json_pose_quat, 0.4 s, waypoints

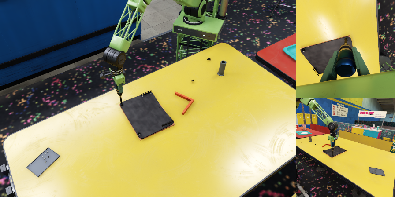R 986 -151 912, 1 -1 -100, -61 -79 0, 36. Base. Camera 1854 472 1971, -61 -31 -73, -42 91 -3
{"arm": {"position": [0.986, -0.151, 0.912], "rotation": [0.001, 0.946, -0.325, 0.006], "gripper": 0.036}, "base": [0.000, 0.000, 0.000]}

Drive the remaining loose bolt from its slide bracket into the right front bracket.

{"arm": {"position": [0.986, -0.151, 0.913], "gripper": 0.000}}
